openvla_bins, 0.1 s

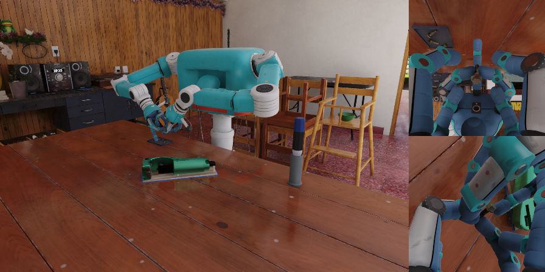R -178 -27 1231, 56 80 -21, -62 23 -75, 0, tips 0 -6 110, 75 0 122, 0 7 111, -75 0 122. L -169 -40 1219, -54 55 64, -4 74 -67, 49, tips 0 31 124, 31 0 124, 0 -32 123, -32 0 123. Base. Camera 1216, -2 -95 -30

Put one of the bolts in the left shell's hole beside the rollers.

128 128 128 128 128 128 1 128 128 128 128 128 128 128 128 128 128 128 128 128 128 128 128 128 128 80 128 126 128 126 128 128 128 129 128 129 128 128 128 128 128
